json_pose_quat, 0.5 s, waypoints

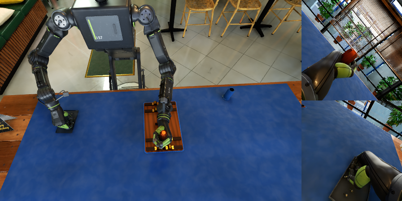R 479 -252 -1, -4 24 -97, 99 13 0, 0, tips 17 38 105, 19 52 107, 7 43 71, -10 41 62, -21 39 57. L 687 224 186, 68 -73 5, -72 -69 -12, 0, tips 35 -64 102, 20 -37 68, 5 -36 68, -9 -32 64, -22 -30 62. Base. Camera 860 225 824, -53 0 -85, 4 100 -2
{"right": {"position": [0.479, -0.252, -0.001], "rotation": [0.094, -0.655, -0.746, -0.080], "gripper": 0.000, "thumb": [0.017, 0.038, 0.105], "index": [0.019, 0.052, 0.107], "middle": [0.007, 0.043, 0.071], "ring": [-0.010, 0.041, 0.062], "little": [-0.021, 0.039, 0.057]}, "left": {"position": [0.687, 0.224, 0.186], "rotation": [0.249, 0.614, -0.309, 0.682], "gripper": 0.000, "thumb": [0.035, -0.064, 0.102], "index": [0.020, -0.037, 0.068], "middle": [0.005, -0.036, 0.068], "ring": [-0.009, -0.032, 0.064], "little": [-0.022, -0.030, 0.062]}, "base": [0.000, 0.000, 0.000]}

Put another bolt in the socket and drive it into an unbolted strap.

{"right": {"position": [0.479, -0.252, 0.003], "rotation": [0.093, -0.654, -0.746, -0.081], "thumb": [0.018, 0.041, 0.104], "index": [0.020, 0.049, 0.106], "middle": [0.007, 0.043, 0.068], "ring": [-0.010, 0.041, 0.060], "little": [-0.021, 0.040, 0.055]}, "left": {"rotation": [0.248, 0.616, -0.310, 0.680], "thumb": [0.035, -0.066, 0.102], "index": [0.020, -0.047, 0.058], "middle": [0.005, -0.046, 0.058], "ring": [-0.010, -0.044, 0.054], "little": [-0.023, -0.040, 0.047]}}
